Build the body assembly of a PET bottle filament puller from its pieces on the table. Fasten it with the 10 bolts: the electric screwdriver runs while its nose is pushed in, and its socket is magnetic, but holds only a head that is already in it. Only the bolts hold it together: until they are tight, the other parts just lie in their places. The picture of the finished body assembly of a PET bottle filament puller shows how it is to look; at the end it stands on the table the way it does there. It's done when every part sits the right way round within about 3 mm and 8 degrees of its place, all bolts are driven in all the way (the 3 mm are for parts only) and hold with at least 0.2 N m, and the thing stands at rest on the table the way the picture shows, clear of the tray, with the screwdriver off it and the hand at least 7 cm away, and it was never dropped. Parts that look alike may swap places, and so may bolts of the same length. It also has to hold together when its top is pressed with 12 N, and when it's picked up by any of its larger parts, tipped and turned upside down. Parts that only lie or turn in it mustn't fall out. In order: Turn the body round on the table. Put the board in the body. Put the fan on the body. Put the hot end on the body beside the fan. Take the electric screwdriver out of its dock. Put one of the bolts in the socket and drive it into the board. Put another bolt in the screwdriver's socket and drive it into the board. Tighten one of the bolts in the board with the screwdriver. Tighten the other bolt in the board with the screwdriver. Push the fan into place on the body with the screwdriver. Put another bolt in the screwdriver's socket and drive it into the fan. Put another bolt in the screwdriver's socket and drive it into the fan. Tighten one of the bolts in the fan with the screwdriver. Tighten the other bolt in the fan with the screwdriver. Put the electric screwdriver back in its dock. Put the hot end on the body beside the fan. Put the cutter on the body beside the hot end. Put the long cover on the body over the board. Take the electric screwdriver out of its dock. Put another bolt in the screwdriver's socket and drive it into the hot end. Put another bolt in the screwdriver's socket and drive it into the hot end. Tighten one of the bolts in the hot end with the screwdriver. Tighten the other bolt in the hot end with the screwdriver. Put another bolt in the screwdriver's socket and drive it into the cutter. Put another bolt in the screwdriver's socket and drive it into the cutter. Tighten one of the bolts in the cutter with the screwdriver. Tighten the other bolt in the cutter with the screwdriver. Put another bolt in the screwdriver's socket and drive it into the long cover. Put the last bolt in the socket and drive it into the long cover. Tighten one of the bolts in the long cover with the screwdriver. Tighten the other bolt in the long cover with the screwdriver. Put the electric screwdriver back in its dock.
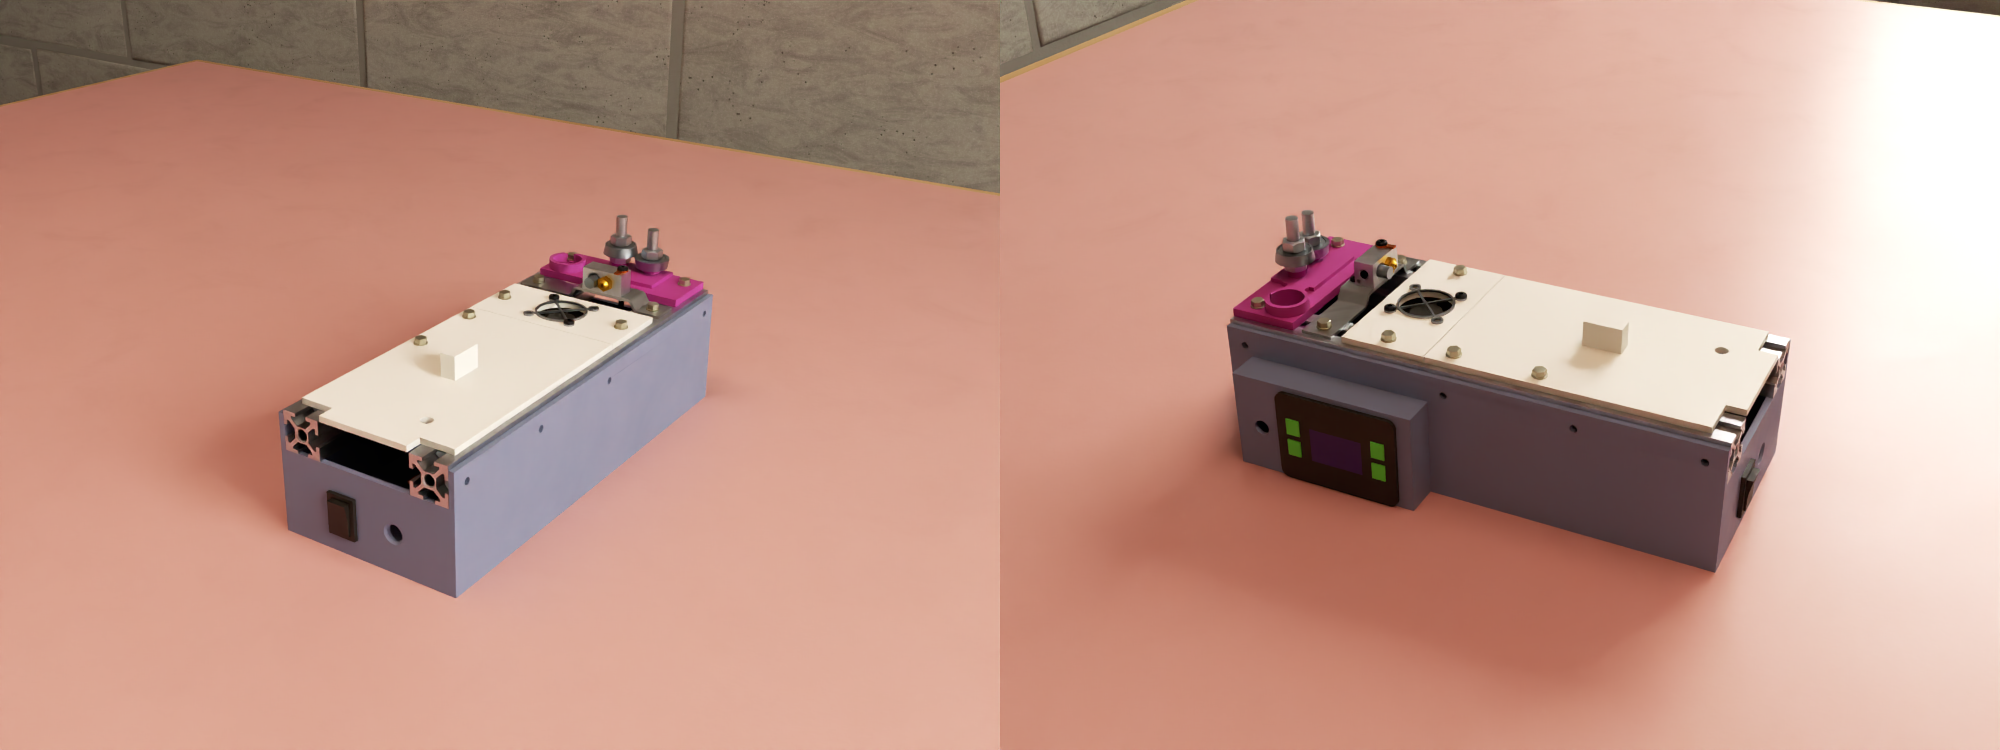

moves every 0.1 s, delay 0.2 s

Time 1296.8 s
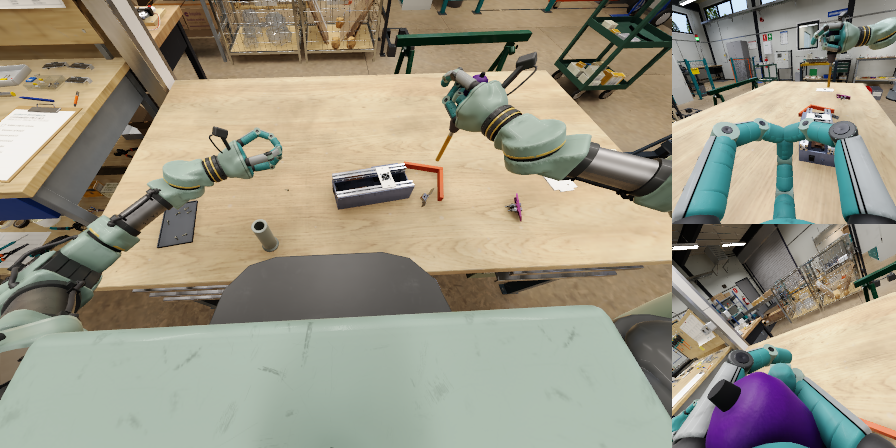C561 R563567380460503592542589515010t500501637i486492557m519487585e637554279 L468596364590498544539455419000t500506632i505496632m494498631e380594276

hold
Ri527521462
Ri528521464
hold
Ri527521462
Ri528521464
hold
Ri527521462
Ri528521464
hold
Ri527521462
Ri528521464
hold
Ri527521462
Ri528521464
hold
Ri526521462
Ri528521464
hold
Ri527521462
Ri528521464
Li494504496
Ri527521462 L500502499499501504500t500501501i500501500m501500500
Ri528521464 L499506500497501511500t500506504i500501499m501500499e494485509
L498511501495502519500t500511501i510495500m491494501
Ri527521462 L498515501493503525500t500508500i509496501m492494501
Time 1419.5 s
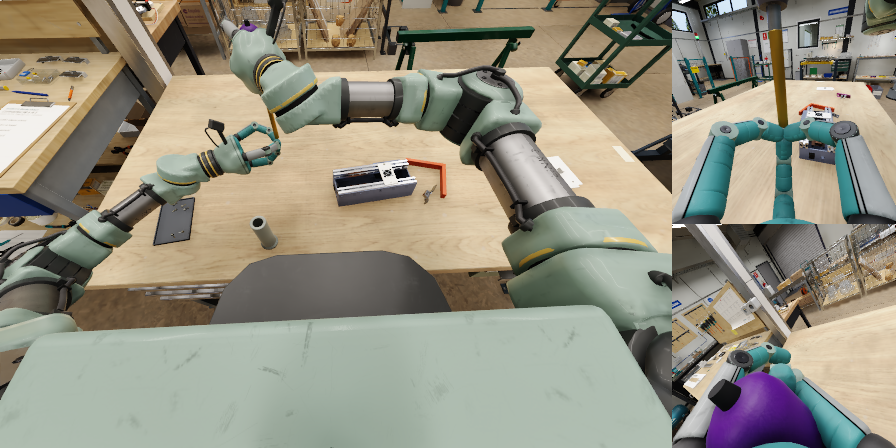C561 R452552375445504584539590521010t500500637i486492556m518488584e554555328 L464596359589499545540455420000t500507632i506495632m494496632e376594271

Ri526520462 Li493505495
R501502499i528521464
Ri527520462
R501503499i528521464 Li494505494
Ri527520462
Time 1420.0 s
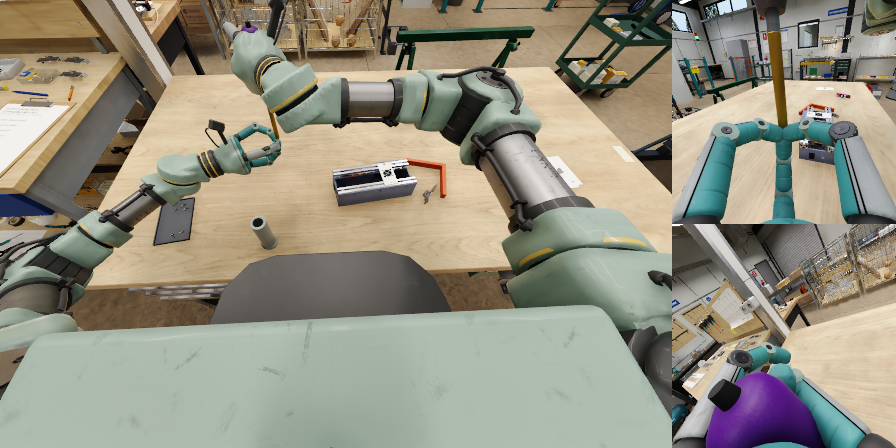C561 R452552375445505584539590520010t500500637i486492556m518488584e554555328 L464596359589499545540455420000t500507632i505495633m493496632e376594271

Ri528521464
R502502499i527520462
R501503499i528521464 Lt500497498i497504497m506503498
Ri527520462
R501503498501500501500i528521464
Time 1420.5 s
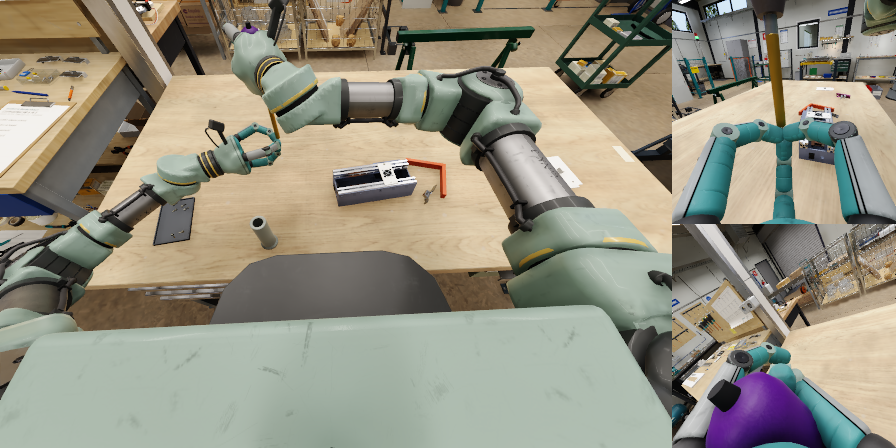C561 R452553375445505584539590521010t500499637i486492556m518488584e554555328 L464596359589499545540455420000t500507633i505495632m493496632e376594271

Ri527520462 Lm506502497
Ri528521464
Ri527520462 Li498506496
Ri528521464
Ri527520462
Ri528521464
Ri527520462
Ri528521464 Lm507501497
Ri527520462
Ri528521464
R501500498i527520462
R501497497i528521464
R501494496i527520462
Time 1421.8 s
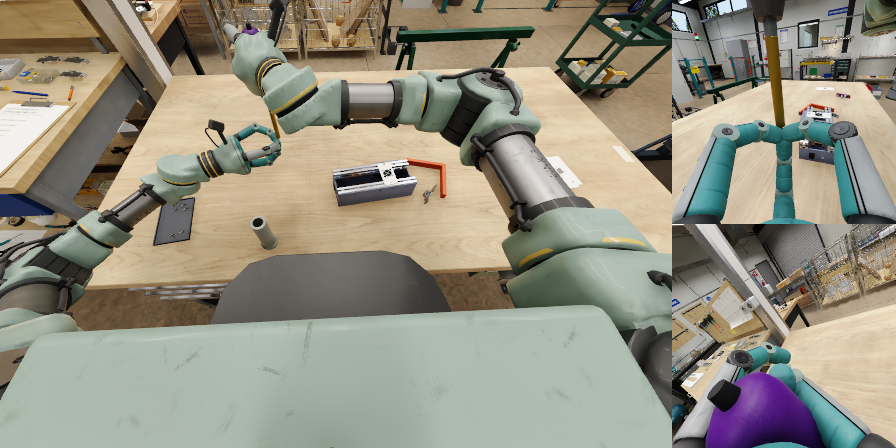C561 R452553375445504584539589521010t500499637i486492556m518488584e554556328 L464596359589499545540455420000t500507632i504494633m492496632e376594271

R501493495i528521464
R502490495i527520462
R502486495i528521464 Li497506495m506503497
R502483496i527520462 Li496505495m506503496
R501482498i528521464 Lt500496497i495504496
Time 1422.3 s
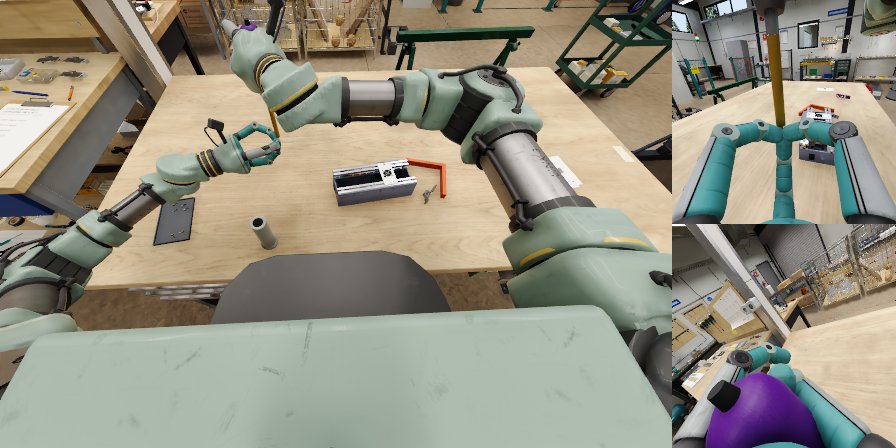C561 R452551374445503583539589522010t500499637i486492556m518488584e554554328 L464595359589498545540455420000t500507633i505494633m493496632e376594271

R501485498i527520462 Li496504496m505502497
Ri528521464
Ri527520462
Ri528521464
Ri527520462 L501499499t500497498
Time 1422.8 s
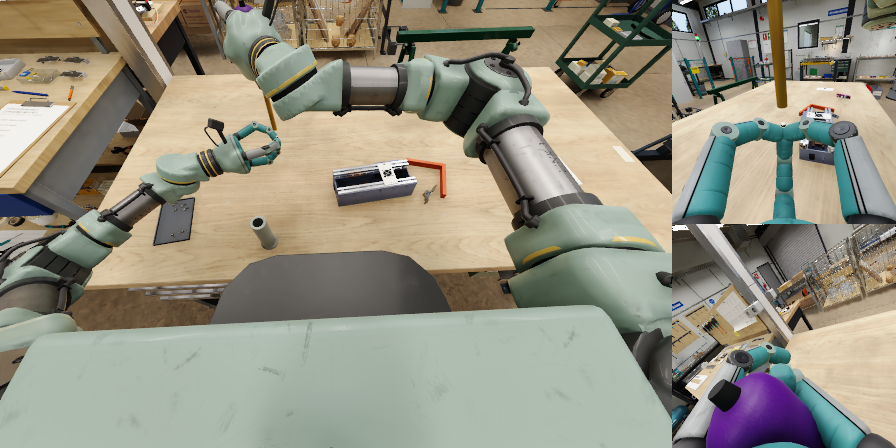C561 R452545374445503584538590522010t500499637i486492556m518488584e554551328 L464596359589498545540455420000t500507633i506495633m494497632e376594271

Ri528521464
Ri527520462
Ri528521464
Ri527520462
Ri528521464
Ri527520462
Ri528521464
Ri527520462
Ri528521464
Rt500502498i527520462
Ri528521464
Ri527520462
Ri528521464
Ri527520462
Rt500502500i528521464
Ri527520462
Ri528521464
Ri527520462
Ri528521464
Ri527520462
Ri528521464
Ri527520462
Ri528521464
Ri527520462
Ri528521464
Ri527520462
Ri528521464
Ri527520462
Ri528521464
Ri527520462
Ri528521464
Ri527520462
Ri528521464
Ri527520462
Ri528521464
Ri527520462
Ri528521464
Ri527520462 L500498498
Ri528521464 L492499494
Ri527520462 L481500490e495504486
Ri528521464 L469503484498500504500e488500477
Ri527520462 L460506480496500509500
Ri528521464 L454513479492500517500
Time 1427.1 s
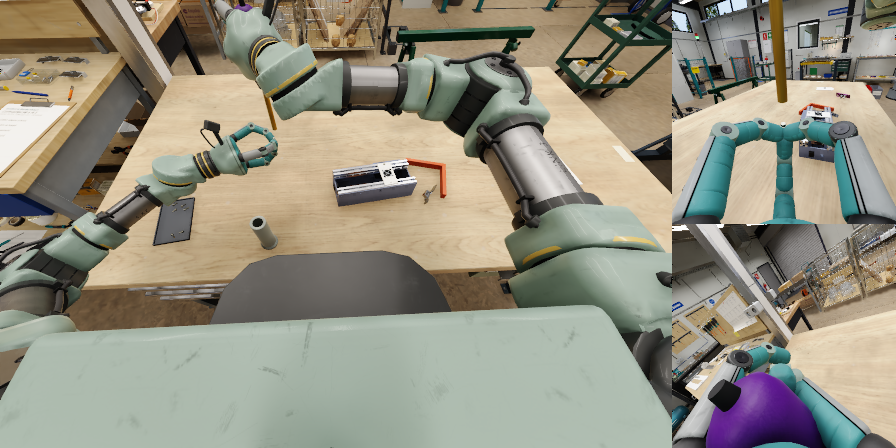C561 R452545374445503584538590522010t500499636i486492556m518488584e554551328 L461596358589499545540455420000t500507633i506495633m494497632e375594268

Ri527520462 L451519481489500523500
Rt500503499i528521464 L449522482486501527500
Ri527520462 L449522482485501529500
Ri528521464 L449522482485500530500
Ri527520462 L449522483485500530500
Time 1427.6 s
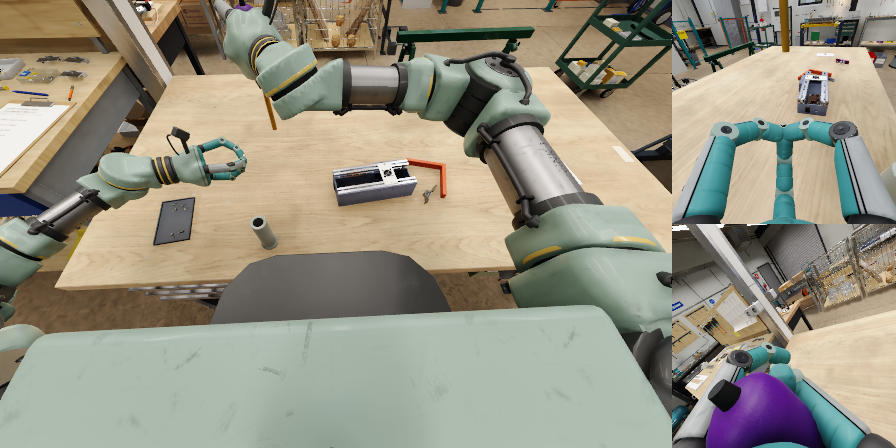C561 R452545374445503584538590522010t500499637i486492556m518488584e554551329 L440604349586528544552457426000t500507633i506495633m494497632e363579259

Ri528521464 L449522483485500530500
Ri527520462 L450523483485500530500
R501498499i528521464 L450524483485500530500
Ri527520462 L450524483485500530500
Ri528521464 L450524484485500530500
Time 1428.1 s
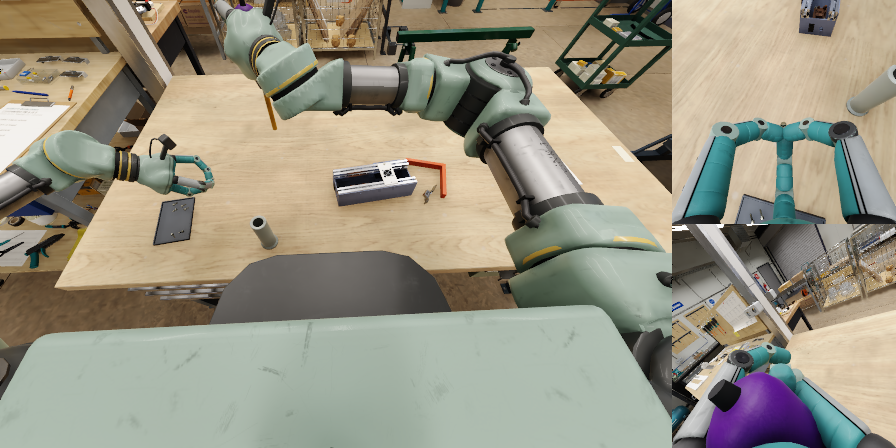C561 R452545374445503584538590522010t500500637i486492556m518488584e554551329 L416616341562572531569469435000t500507633i506495633m494497632e358564256

Ri527520462 L451525484485500530500
Ri528521464 L453526484486500529500
Ri527520462 L457525484487500527500
Ri528521464 L467523487489501522500
Ri527520462 L478521491492501516500
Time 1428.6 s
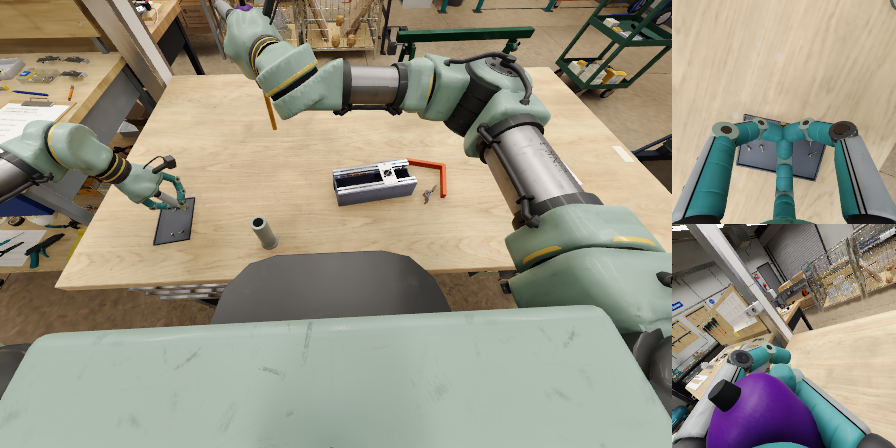C561 R452545374445503584538590522010t500500637i486492556m518488584e554551329 L391629333523597511579489440000t500507633i506495633m494497632e359561259

Ri528521464 L489518495
Ri527520462 L497516498498500504500
Ri528521464 L501514499
Ri527520462 L502513499
Ri528521464 L502508499
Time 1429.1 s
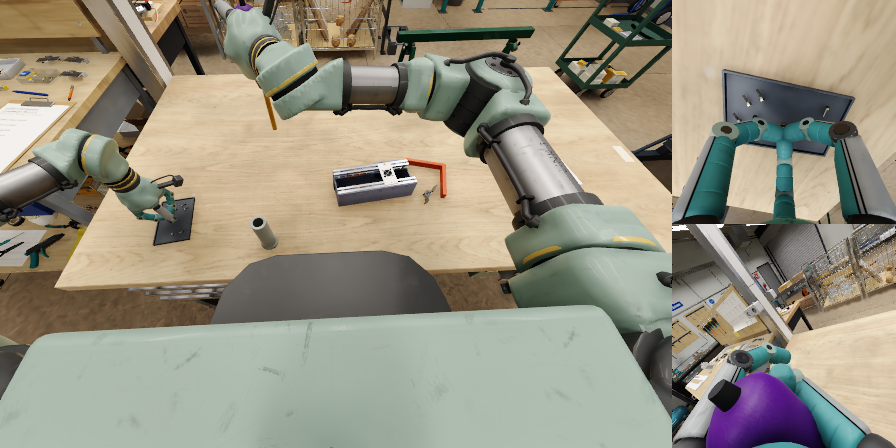C561 R452545374445503584538590522010t500500637i486492556m518488584e554551328 L380640329500600500580500441000t500507633i506495633m494497632e361563264

Rt500502498i527520462
Ri528521464
Ri527520462 L501498499
Ri528521464
Ri527520462
Ri528521464
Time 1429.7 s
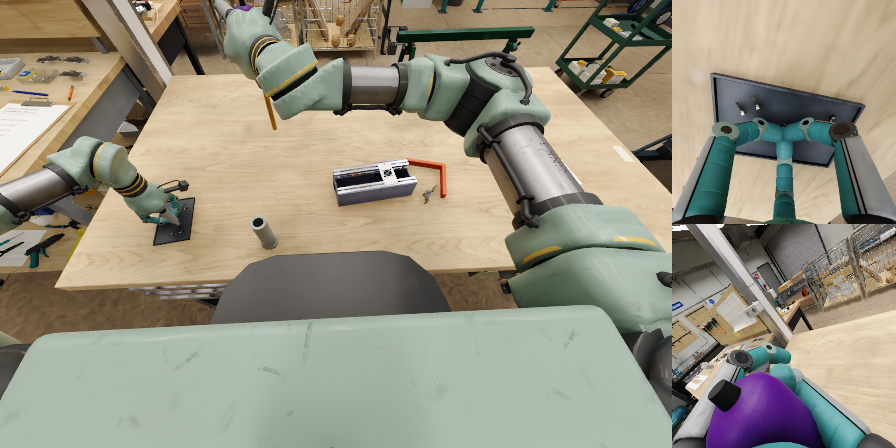C561 R452545374445503584538590522010t500500636i486492556m518488584e554551328 L380643329500600500580500441000t500507633i506495633m494497632e361564264

Rt500502500i527520462
Ri528521464
Ri526520462
Ri528521464 Li496503497m504501498
Ri526520462 L501498500t500499499i499502499m502500499
Ri528521464 L501499501t500503500i503499500m498498500
Ri526520462 Lt500511500i510495500m490494500
Ri528521464 Lt500511500m490493500
Ri526520462 L501498499m492495501
Ri528521464
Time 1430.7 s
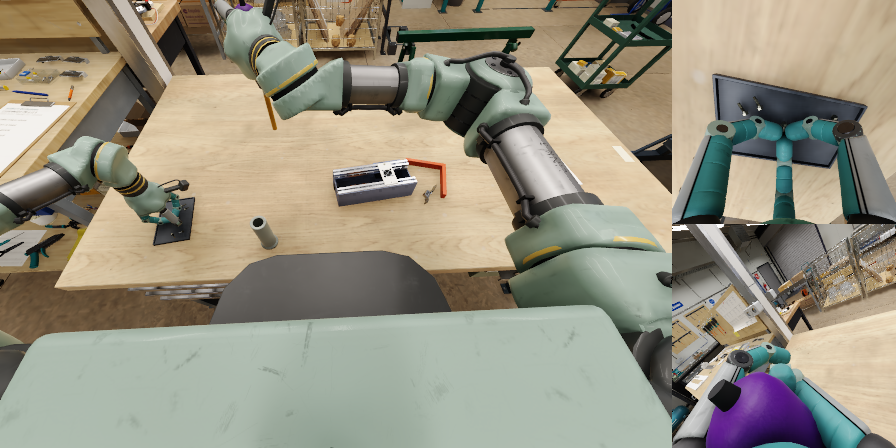C561 R452545374445503584538590522010t500499637i486492556m518488584e554551328 L380643330500600500580500441010t500513633i511493632m489494632e361564265

Ri527520462 Lt500501500
Ri528521464 Li501500500
Ri526520462 L501492499
Ri528521464 L502485499
Ri526520462 L502482499
Ri528521464 L502483499
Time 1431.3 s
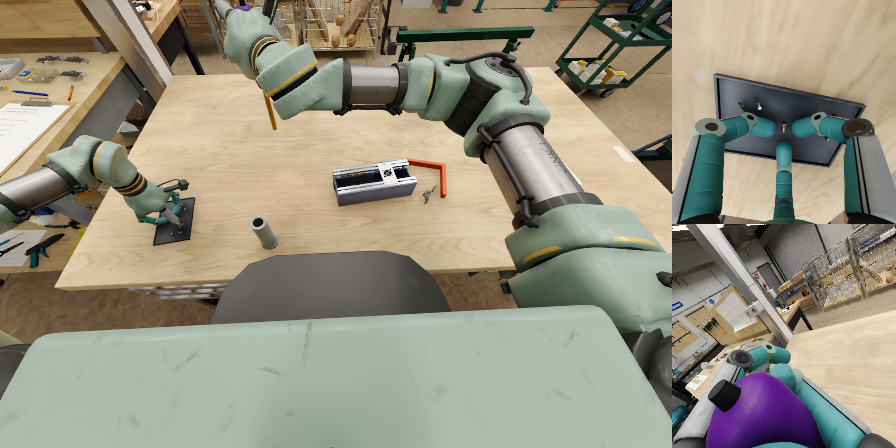C561 R452545374445503584538590522010t500499637i486492556m518488584e554551328 L380642330500600500580500441021t500519633i516491633m484491633e361564264

Ri526520462 L501488499
Ri528521464 L500493499
Ri526520462
Ri528521464
Ri526520462
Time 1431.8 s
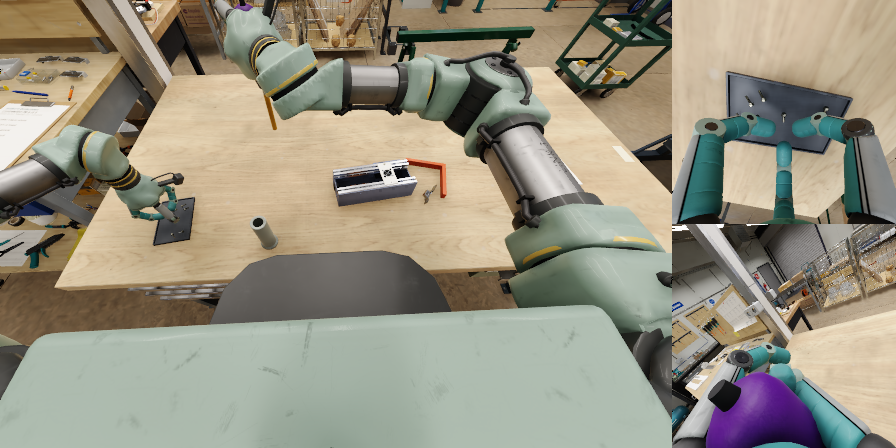C561 R452545374445503584538590522010t500499637i486492556m518488584e554551329 L380637330500600500580500441022t500519633i516491633m484491633e361562264

Ri528521464
Ri527520462
Ri528521464
Ri526520462
Ri528521464
Ri526520462
Rt500502498i528521464
Ri526520462
Ri528521464
Ri527520462
Ri528521464
Ri526520462
Ri528521464
Rt500502500i527520462
Ri528521464
Ri526520462
Ri528521464
Ri526520462
Ri528521464
Ri527520462
Ri528521464 L501497499t500502500i502499500m498499500
R499498504i526520462 L501491499502499498500t500511501i509495500m491494500
R495499511i528521464 L500482499504497496500t500506501i503498501m497498501
R492499518i527520462 L499470499507493490500t500508500i507496500m493496500
R490499521500501499500i528521464 L498462499511489484500t500508503i511493507m488494507
R491499519t500503499i526520462 L497466499512487480500t500514511i515491512m484491512
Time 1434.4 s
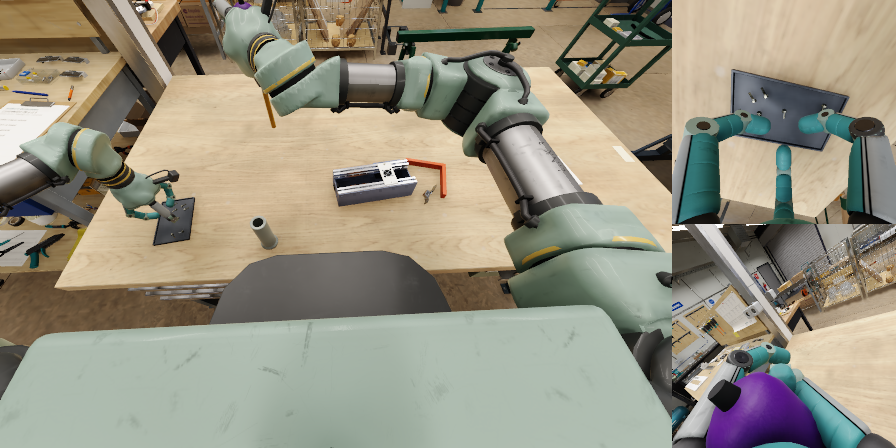C561 R451545377445503584538590522010t500499637i486492556m518488584e553551328 L380634330503600503582499442034t500526633i522488633m479487633e360561262

R493499514500500499500i528521464 L497476498512487479500t500525513i521488512m478488512
R497498508i526520462 L498490498510489482500t500525509i524486507m476486507
Ri528521464 L498499498508491486500t500527503i525486502m475485502
R501498500i526520462 L499502499505495492500t500521500i519489500m481489500
Ri528521464 L500501499502497496500t500514500
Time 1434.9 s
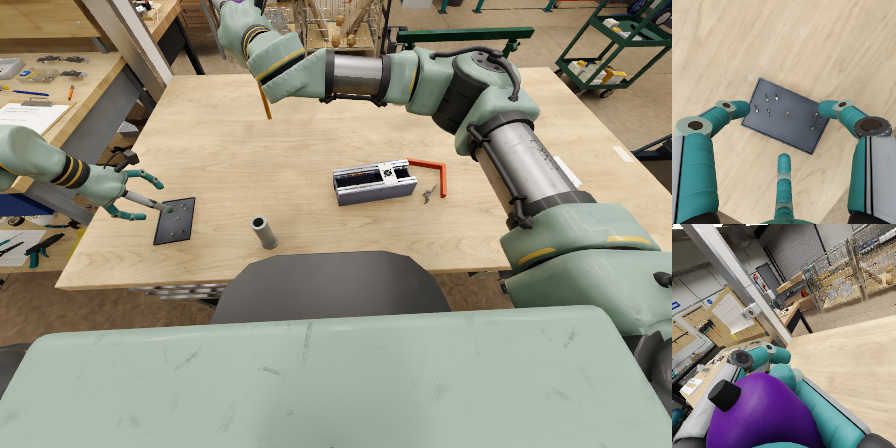C561 R447546385446503584539589522010t500500637i486492556m518488584e549549329 L380623331530592524589482458104t500559647i552470647m447470647e355557247

Ri526520462
Ri528521464 Lm499499500
Ri526520462
Ri528521464
Ri526520462
